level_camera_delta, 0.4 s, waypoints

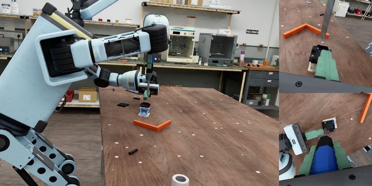R 65 163 1286, 0 100 0, -18 0 -98, 33. L 58 338 1312, -18 30 -94, -98 0 19, 0. Base. Camera 422, 2 23 97, 100 -7 0

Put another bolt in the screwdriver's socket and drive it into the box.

R507506464500500500469 L495505472523500496500 B500500500
